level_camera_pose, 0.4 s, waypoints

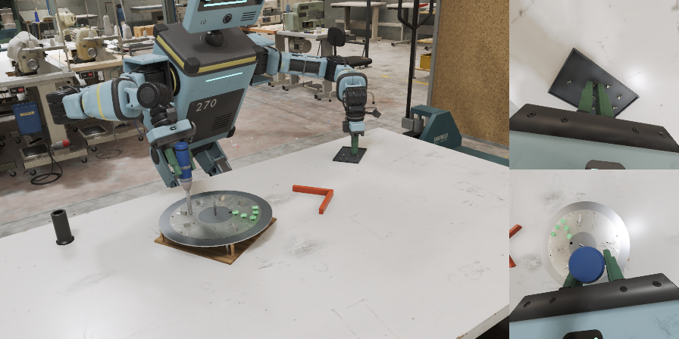R -211 455 1100, 34 87 -37, -74 0 -67, 34. L 342 627 1606, 1 100 0, -2 0 -100, 7. Base. Camera 645, -2 39 92, 100 6 0
R447614525534587463426500433034 L586657651501600500498500400007 B500500500

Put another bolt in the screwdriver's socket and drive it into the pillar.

R447614526534587463426500433000 L586657651501600500498500400009
